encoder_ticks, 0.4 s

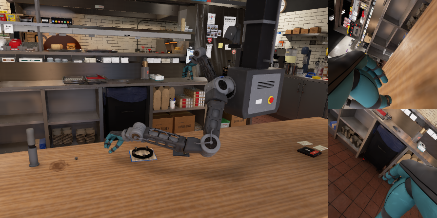R joints 63 -22 -16 84 -13 -115 19, 597 13 373, 0 0 -100, 100 -1 0, 96, tips 15 -12 123, 21 106 124, 4 106 125, -13 107 122. L joints -33 24 65 99 65 -42 -59, 256 786 66, 24 54 -81, -94 -7 -33, 25, tips 15 -27 124, 24 -67 125, 6 -67 125, -10 -40 66. Torso joints 280. Base. Camera -889 1178 623, 81 -52 -27, -53 -85 3
2764,1795,1862,3000,1900,741,2267,96,15,-12,123,21,106,124,4,106,125,-13,107,122,1672,2325,2784,3179,2783,1571,1374,25,15,-27,124,24,-67,125,6,-67,125,-10,-40,66,280,0,0,2048

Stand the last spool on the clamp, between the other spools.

2764,1795,1863,3000,1900,741,2267,96,15,-12,123,21,106,124,4,106,125,-13,107,122,1778,2390,2765,3094,2581,1517,1636,26,15,-27,124,24,-68,126,6,-67,125,-10,-41,66,280,0,0,2048
